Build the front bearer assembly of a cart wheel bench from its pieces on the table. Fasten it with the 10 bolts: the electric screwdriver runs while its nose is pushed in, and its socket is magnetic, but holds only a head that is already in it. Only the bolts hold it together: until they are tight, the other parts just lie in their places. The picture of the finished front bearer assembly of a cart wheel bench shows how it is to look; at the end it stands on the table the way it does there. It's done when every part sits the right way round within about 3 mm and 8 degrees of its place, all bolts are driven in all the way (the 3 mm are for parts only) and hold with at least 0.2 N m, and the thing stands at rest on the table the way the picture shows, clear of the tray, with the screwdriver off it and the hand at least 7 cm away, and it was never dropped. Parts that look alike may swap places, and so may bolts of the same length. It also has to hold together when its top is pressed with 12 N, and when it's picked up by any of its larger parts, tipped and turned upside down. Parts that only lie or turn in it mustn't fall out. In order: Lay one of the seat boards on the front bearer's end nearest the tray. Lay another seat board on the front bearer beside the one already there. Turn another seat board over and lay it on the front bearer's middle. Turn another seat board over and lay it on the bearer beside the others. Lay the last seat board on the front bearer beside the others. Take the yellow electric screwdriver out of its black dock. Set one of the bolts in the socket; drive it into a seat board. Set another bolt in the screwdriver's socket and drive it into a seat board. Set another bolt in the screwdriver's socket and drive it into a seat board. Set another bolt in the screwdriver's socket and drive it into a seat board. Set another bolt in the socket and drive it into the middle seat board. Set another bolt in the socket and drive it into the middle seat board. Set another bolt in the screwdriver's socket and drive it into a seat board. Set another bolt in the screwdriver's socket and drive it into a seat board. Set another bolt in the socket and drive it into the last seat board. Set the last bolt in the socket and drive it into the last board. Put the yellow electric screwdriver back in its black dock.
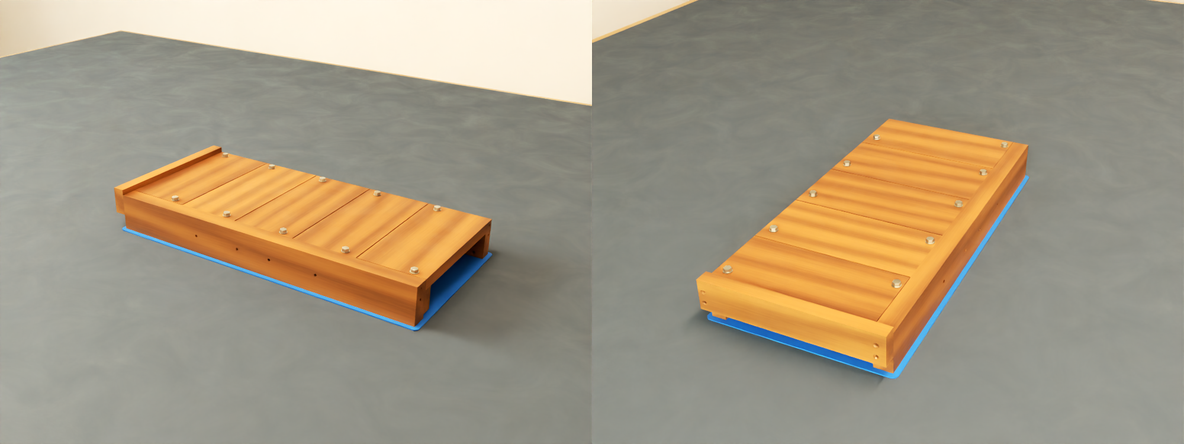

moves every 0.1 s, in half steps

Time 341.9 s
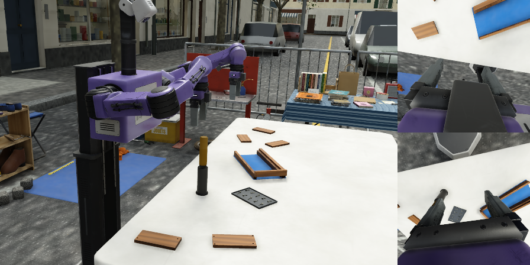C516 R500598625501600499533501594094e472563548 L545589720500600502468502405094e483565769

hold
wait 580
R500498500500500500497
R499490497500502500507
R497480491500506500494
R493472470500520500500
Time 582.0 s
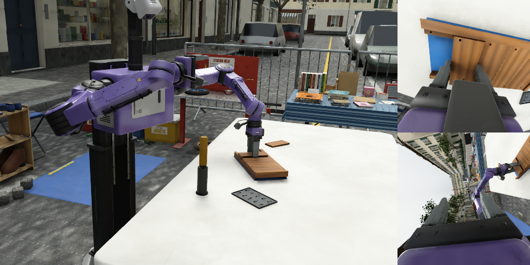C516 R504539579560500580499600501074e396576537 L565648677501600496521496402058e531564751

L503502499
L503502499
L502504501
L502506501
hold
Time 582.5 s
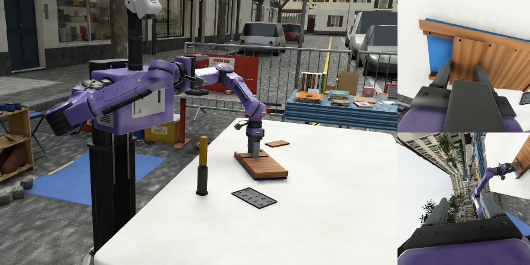C516 R504539579560500580499600501074e396576537 L566648677501600496521496402058e531564751

L500506500
hold
hold
hold
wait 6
L500500500500500500514
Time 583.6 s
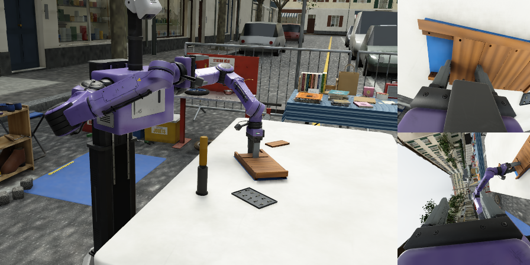C516 R504539579560500580499600501074e396576537 L566649677500600496521496402058e531564750

L500500500500500500508
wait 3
L500500500
hold
hold
L500498500
L500494500
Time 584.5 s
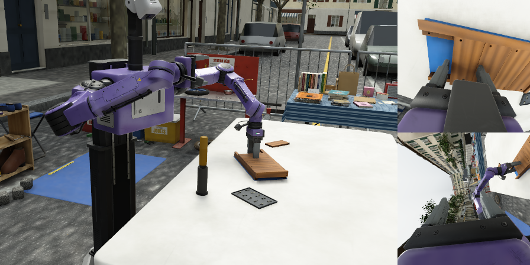C516 R504539579560500580499600501074e396576537 L566649677500600496521496402066e531564750

L500486500
L496476501502500501500
L494464500504500501500
L490454499506500500500
L489454496508500501500
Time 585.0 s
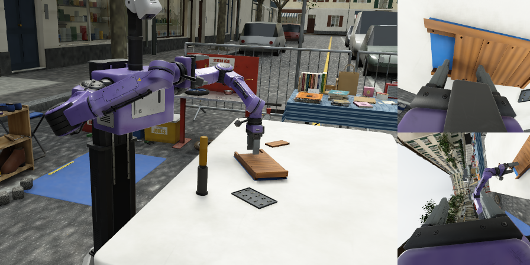C516 R504539579560500580499600501074e396576537 L565643677500600498521498402066e531563751

L489462496
L492474498506500502500
L494486500
hold
hold
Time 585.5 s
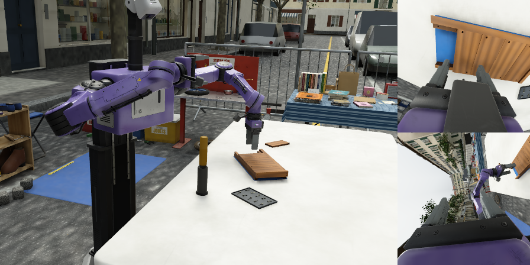C516 R504539579560500580499600501074e396576537 L563638677499600501521501402066e531561751

L500500500
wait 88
L500496500
L502486501
L504474506500500500504
L511464516500498500500
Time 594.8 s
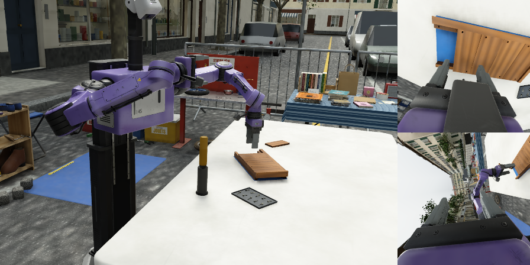C516 R504539579560500580499600501074e396576537 L564636677499600501521501402070e530561751

L519462532500496500500
L534470556500492500500
L546482578500488500500
L557496595500486500500
L561504604500486500500
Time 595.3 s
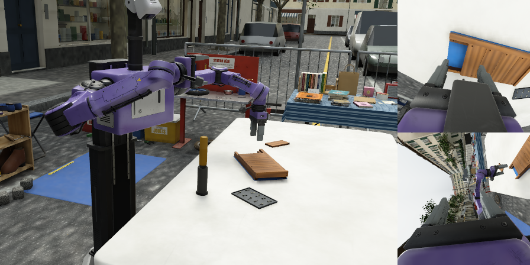C516 R504539579560500580499600501074e396576537 L571630689499600500527501404070e524568759

L564510605500486500500
L564510605502484501500
L564510607502484501500
L564508607502484501500
L566506608502484501500
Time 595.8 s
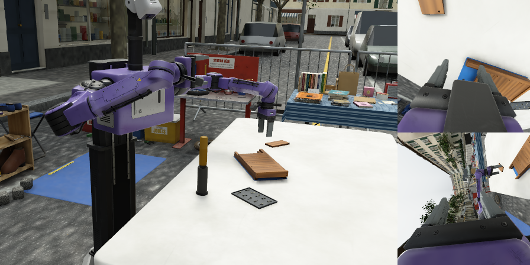C516 R504539579560500580499600501074e396576537 L585632711498600500538500407070e519577764

L566506608503484499500
L566508608503484499500
L564510605501484498500
L564510605500486500500
L562512600501486498500
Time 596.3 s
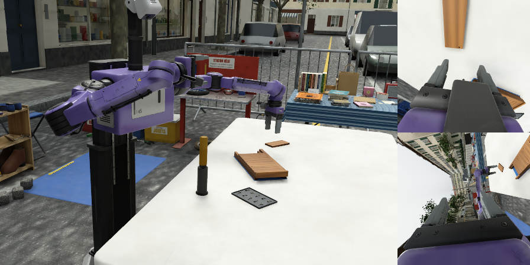C516 R504539579560500580499600501074e396576537 L598634734498600500548501412070e520576763

L557520590503488499500
L545528574503488499500
L532536550
L520540530
L511536512
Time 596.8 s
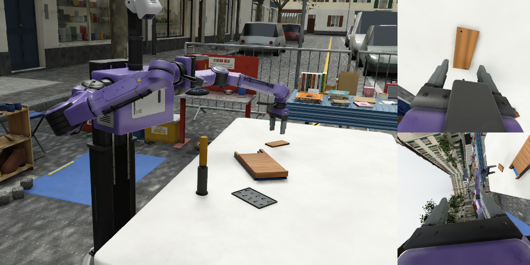C516 R504539579560500580499600501074e396576537 L607640748497600500554501416070e526569758

L505528504
L502516501
hold
hold
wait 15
L500504500
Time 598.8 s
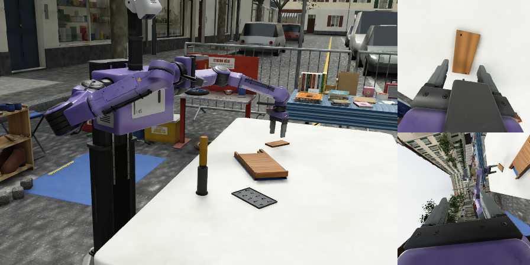C516 R504539579560500580499600501074e396576537 L608644749498600500554501416070e527568756

L502508501
L506520502
L509530505
L509538505
L509542505
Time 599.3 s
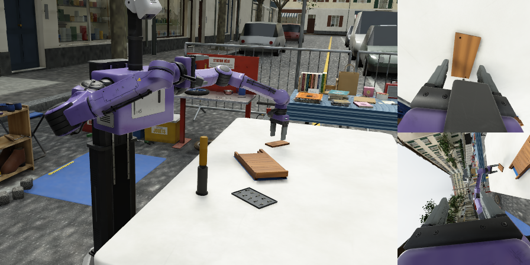C516 R504539579560500580499600501074e396576537 L609649749498600500554501416070e529567753

L505538504
L503530503
L502522501
L500516500
L500510500
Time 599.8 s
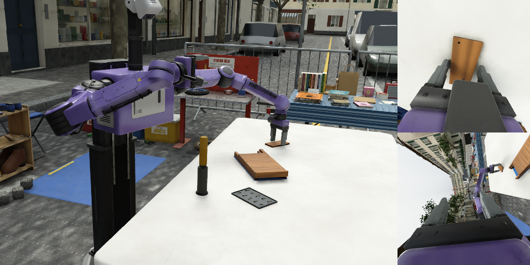C516 R504539579560500580499600501074e396576537 L610655750498600500554501416070e532568750

hold
hold
hold
L498500499500498500460
L498500499500498500460
L500500500500500500460
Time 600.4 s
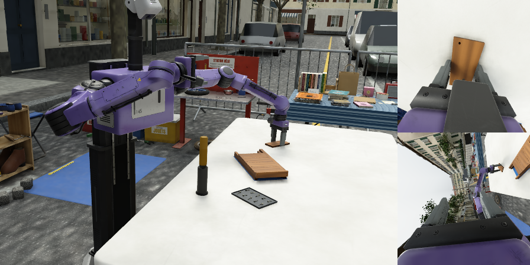C516 R504539579560500580499600501074e396576537 L609656750498600500554501416058e532568750

L500500500500500500490
L500500500500500500490
L500500500500500500490
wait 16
L500498500
L500494500
L500484500
L500468500
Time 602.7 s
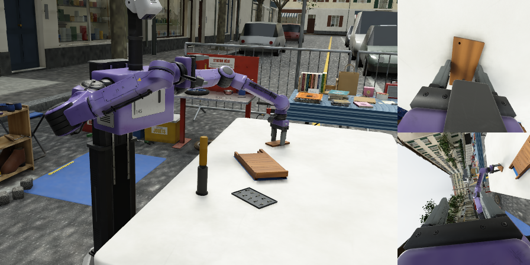C516 R504539579560500580499600501074e396576537 L610654750498600500554501416058e532568750

L500450500
L497432497500506500500e475498532
L492422491500516500500
L482426479498536499500
L469442467498560499500
